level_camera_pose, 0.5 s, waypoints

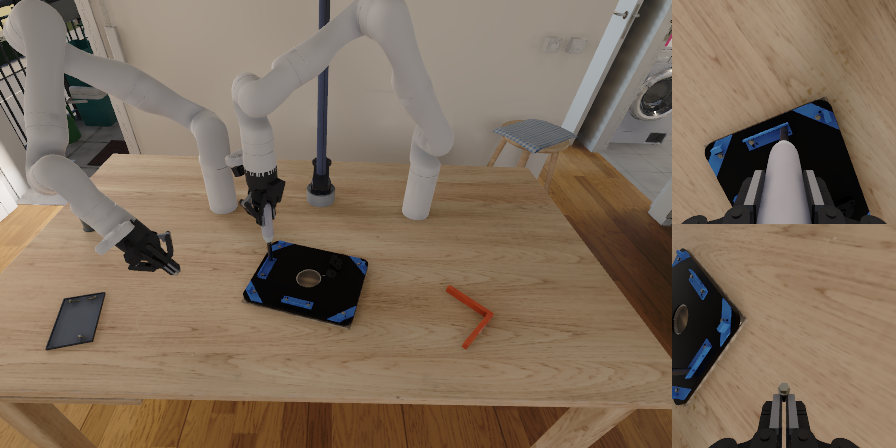R -384 681 632, 58 82 -3, -74 51 -43, 2. L -158 595 740, 0 100 0, 61 0 79, 30. Camera 783, 2 64 77, 100 -4 0
R404670408558582497426551457002 L461649435500600500561500579030

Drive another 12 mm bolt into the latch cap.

R415669410566575495446543428000 L461650435500600500561500579000
